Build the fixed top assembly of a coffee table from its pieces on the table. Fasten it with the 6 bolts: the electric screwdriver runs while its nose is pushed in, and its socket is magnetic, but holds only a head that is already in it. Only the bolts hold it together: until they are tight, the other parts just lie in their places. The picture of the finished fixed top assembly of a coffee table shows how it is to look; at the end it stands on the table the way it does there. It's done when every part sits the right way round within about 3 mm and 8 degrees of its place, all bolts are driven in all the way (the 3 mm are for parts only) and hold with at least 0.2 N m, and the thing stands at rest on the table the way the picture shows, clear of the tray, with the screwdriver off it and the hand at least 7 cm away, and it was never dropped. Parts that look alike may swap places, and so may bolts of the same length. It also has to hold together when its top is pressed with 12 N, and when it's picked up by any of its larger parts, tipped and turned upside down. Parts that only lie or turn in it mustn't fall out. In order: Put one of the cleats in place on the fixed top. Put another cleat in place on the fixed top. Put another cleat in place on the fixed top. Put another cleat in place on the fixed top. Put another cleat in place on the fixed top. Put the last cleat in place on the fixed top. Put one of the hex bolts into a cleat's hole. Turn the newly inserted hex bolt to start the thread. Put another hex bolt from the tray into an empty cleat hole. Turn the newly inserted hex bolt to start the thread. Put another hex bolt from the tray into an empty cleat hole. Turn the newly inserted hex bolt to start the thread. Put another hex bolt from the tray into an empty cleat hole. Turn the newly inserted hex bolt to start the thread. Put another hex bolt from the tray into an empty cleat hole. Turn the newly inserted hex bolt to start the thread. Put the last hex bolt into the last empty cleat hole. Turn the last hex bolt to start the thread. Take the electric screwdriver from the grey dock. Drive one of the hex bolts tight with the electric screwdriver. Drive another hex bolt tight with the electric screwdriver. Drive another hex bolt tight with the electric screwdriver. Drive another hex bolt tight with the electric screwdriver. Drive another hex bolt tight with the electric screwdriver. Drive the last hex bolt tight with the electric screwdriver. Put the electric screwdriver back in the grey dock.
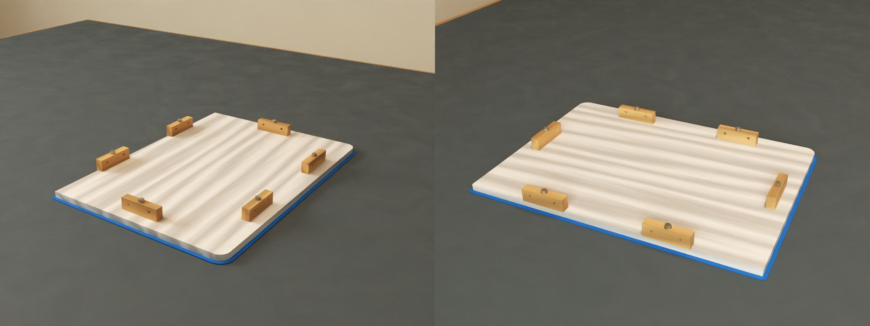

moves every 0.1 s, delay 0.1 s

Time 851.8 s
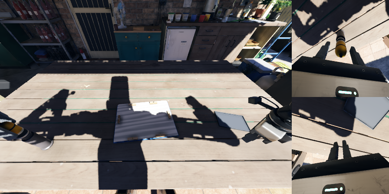C547 R600601285500600500587500549014e630531220 L386575285500600500572500431064e373519214 E501547

L501464500
L501467501
L500475501
L500486500
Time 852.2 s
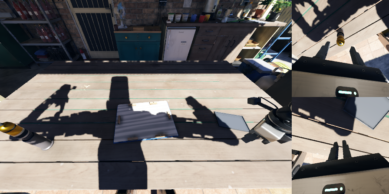C547 R600601285500600500587500549014e629531220 L386562285500600500572500430064e373520215 E501547

L499495500
hold
hold
hold
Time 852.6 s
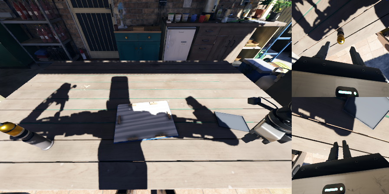C547 R600600285500600500587500549014e629531220 L385561285500600500572500431064e372520215 E501547

hold
hold
hold
hold
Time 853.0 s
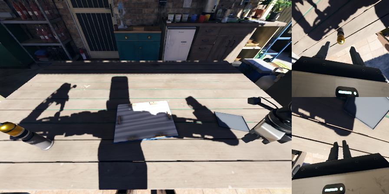C547 R600600285500600500587500549014e629531220 L386561285500600500572500431064e372520215 E501547

hold
hold
hold
hold
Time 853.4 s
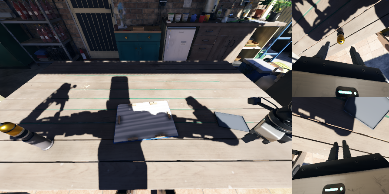C547 R600600285500600500587500549014e629531220 L386561285500600500572500431064e372520215 E501547

done
